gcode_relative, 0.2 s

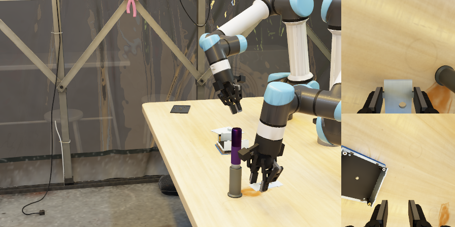R 430 21 188, -28 36 -89, -35 83 44, 27. L 514 527 100, 12 -13 -98, 34 -92 16, 39. Camera 979 1712 656, -16 -95 -27, -99 17 -1

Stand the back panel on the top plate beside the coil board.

T1 G91 G1 X3.3 Y-5.8 Z28.4 A10.6 B1.6 C8.0 S29.0
T2 G91 G1 X-24.8 Y-36.0 Z9.4 A-2.9 B-1.9 C1.9 S31.9
